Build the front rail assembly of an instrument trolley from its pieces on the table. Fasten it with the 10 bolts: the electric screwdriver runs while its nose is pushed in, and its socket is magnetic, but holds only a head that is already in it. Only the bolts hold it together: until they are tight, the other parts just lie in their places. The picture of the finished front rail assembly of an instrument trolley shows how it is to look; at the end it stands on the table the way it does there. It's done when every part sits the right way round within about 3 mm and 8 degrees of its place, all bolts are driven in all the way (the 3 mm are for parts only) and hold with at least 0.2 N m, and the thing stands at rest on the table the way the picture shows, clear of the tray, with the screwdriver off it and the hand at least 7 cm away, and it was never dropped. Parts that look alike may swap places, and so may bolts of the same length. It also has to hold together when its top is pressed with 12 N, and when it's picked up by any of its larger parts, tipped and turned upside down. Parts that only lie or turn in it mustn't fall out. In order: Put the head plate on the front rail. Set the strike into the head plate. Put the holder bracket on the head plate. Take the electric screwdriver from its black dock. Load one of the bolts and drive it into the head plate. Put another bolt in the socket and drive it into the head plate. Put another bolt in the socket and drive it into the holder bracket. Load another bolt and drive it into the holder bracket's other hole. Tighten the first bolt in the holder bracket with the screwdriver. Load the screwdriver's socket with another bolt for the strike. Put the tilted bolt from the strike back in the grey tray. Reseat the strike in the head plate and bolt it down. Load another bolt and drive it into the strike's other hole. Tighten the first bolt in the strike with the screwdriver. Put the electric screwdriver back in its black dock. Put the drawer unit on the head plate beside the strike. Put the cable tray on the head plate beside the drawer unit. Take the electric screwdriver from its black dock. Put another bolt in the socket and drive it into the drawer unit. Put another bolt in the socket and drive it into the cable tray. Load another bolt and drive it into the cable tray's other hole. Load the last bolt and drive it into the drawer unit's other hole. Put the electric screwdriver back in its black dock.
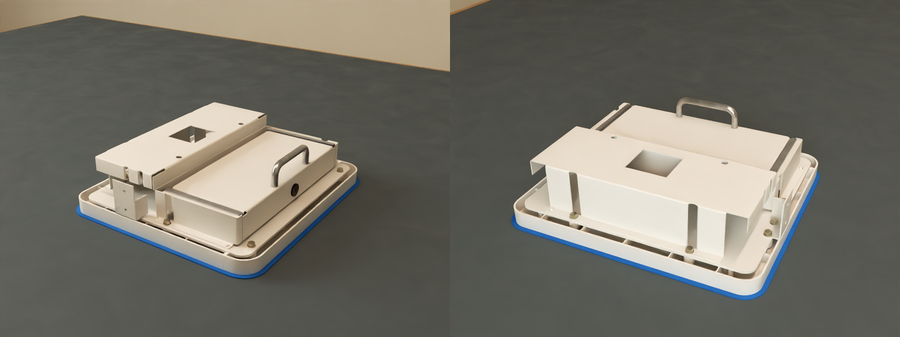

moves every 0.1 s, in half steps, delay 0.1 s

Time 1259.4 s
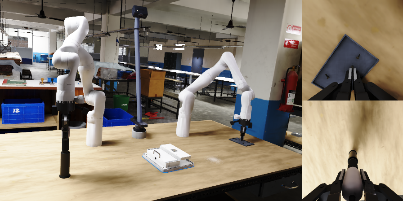C511 R414599501501600499531499405034e404477567 L677642670500600498535501594002e642501707

hold
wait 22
L500502500500500500503
hold
hold
L500502500
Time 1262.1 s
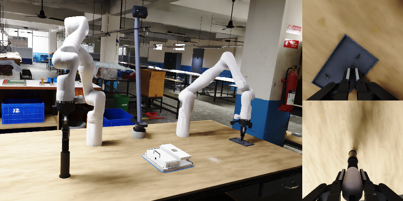C511 R414599501501600499531499405034e404477567 L677642670500600498535501594007e642501707

hold
hold
L500502500500500500495
hold
hold
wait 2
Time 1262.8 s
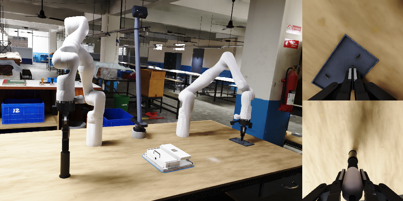C511 R414599501501600499531499405034e404477567 L677642670500600498535501594002e642501707

hold
hold
hold
hold
hold
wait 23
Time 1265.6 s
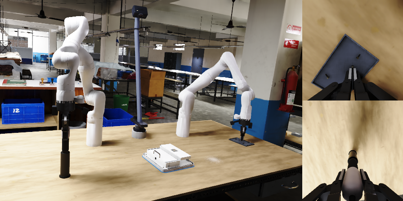C511 R414599501501600499531499405034e404477567 L677642670500600499535501594002e642501707

L500500500500500500504
hold
hold
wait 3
L501502498500500500495
L501502498500500500495
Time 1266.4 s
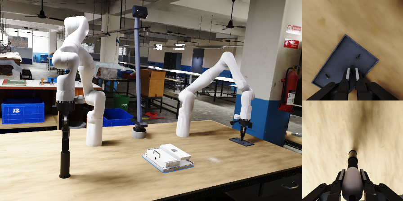C511 R414599501501600499531499405034e404477567 L677642670500600498535501594010e642501707

L501502498500500500495
hold
hold
hold
hold
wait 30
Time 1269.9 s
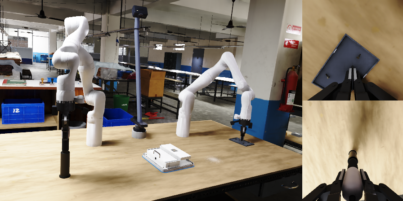C511 R414599501501600499531499405034e404477567 L677642669500600498535501594002e642501707

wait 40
L499500502500500500503
hold
hold
hold
hold
hold
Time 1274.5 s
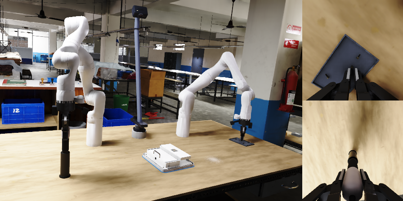C511 R414599501501600499531499405034e404477567 L677642670500600498534501594008e642501707

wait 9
L500488500
L501472498
L504462502
L499468502
L498480504
